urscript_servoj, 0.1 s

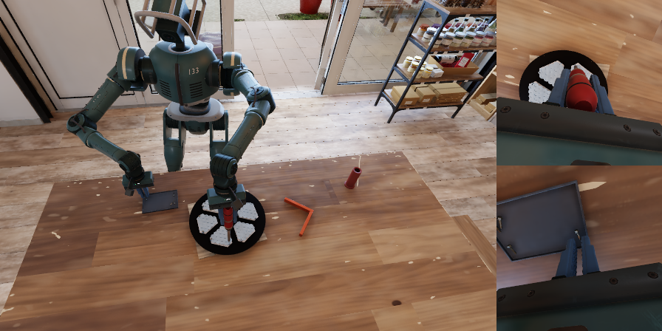R joints 60 34 -75 96 -114 90 45, 455 -140 31, 0 1 -100, 24 -97 -1, 9. L joints 105 22 -115 50 -76 73 -140, 669 237 224, 25 6 -97, 24 -97 0, 30. Torso joints 363. Base. Camera 1100 282 983, -66 1 -75, -2 100 4
servoj([1.0454, 0.6006, -1.3070, 1.6791, -1.9970, 1.5639, 0.7795]) # right
rq_move(233) # right
servoj([1.8345, 0.3864, -2.0126, 0.8787, -1.3329, 1.2738, -2.4453]) # left
rq_move(186) # left
set_torso([0.363])
set_base([0.000, 0.000, 0.0000])

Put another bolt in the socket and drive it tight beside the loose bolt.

servoj([1.0453, 0.6011, -1.3070, 1.6801, -1.9972, 1.5639, 0.7800]) # right
servoj([1.8367, 0.3911, -2.0134, 0.8884, -1.3347, 1.2722, -2.4405]) # left
rq_move(255) # left
